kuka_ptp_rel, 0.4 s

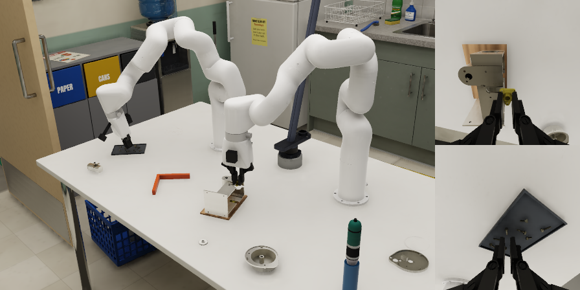R joints -1 22 -37 125 7 51 -36, 384 -610 49, -26 3 -97, -12 -99 0, 8. L joints 43 -3 -6 139 0 44 -122, 384 83 126, 0 0 -100, -36 93 0, 14. Camera 1446 1161 953, -61 -67 -42, -73 69 -5

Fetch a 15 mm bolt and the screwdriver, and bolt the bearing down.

R: PTP_REL {A1 -0.94, A2 1.40, A3 1.11, A4 1.27, A5 0.84, A6 -2.70, A7 -2.20}
R: GRIP(9.1)
L: PTP_REL {A1 -0.07, A2 1.25, A3 0.08, A4 0.63, A5 0.18, A6 -1.83, A7 0.36}
L: GRIP(0.2)
